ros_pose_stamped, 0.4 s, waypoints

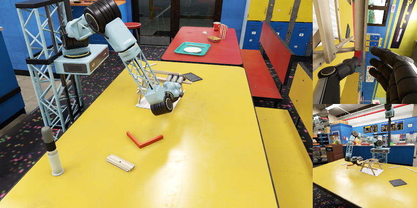R 672 -86 167, 22 98 0, 0 0 100, 24, tips 0 -24 176, 30 23 178, 0 22 178, -30 23 178. Base. Camera 729 -1325 729, -13 86 -49, 99 14 -1
pose: {position: {x: 0.6725, y: -0.0864, z: 0.1666}, orientation: {x: 0.079, y: 0.703, z: 0.703, w: 0.076}}
gripper: {position: 0.0236}
thumb: {thumb_x: 0.0000, thumb_y: -0.0244, thumb_z: 0.1760}
index: {index_x: 0.0303, index_y: 0.0225, index_z: 0.1782}
middle: {middle_x: 0.0000, middle_y: 0.0224, middle_z: 0.1784}
ring: {ring_x: -0.0303, ring_y: 0.0226, ring_z: 0.1781}
base: {forward: 0.0000, left: 0.0000, turn_left: 0.000}

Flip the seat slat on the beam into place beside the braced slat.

pose: {position: {x: 0.6773, y: -0.0707, z: 0.1663}, orientation: {x: 0.076, y: 0.704, z: 0.702, w: 0.074}}
gripper: {position: 0.0233}
thumb: {thumb_x: 0.0000, thumb_y: -0.0246, thumb_z: 0.1760}
index: {index_x: 0.0303, index_y: 0.0226, index_z: 0.1781}
middle: {middle_x: 0.0000, middle_y: 0.0226, middle_z: 0.1784}
ring: {ring_x: -0.0303, ring_y: 0.0222, ring_z: 0.1780}
